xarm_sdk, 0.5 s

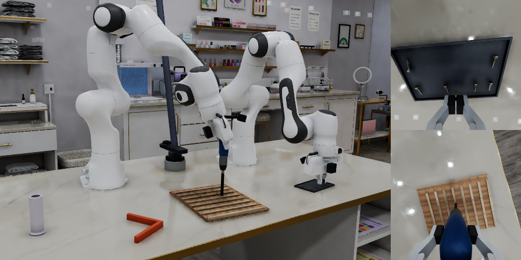R 466 -72 214, 10 33 -94, 94 -33 -2, 34. L 550 368 31, 0 -1 -100, -4 100 -1, 2. Camera 1574 -922 509, -82 54 -17, 55 84 1
right.set_servo_cartesian([466.2, -72.5, 213.8, -179.0, -19.8, 70.2])
right.set_gripper_position(363)
left.set_servo_cartesian([550.0, 368.1, 31.0, -179.7, -0.3, -178.0])
left.set_gripper_position(20)

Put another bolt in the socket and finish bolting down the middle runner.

right.set_servo_cartesian([465.9, -72.6, 211.6, -179.3, -20.0, 70.5])
right.set_gripper_position(4)
left.set_servo_cartesian([561.5, 274.8, 64.7, -177.4, -4.9, -170.8])
left.set_gripper_position(35)
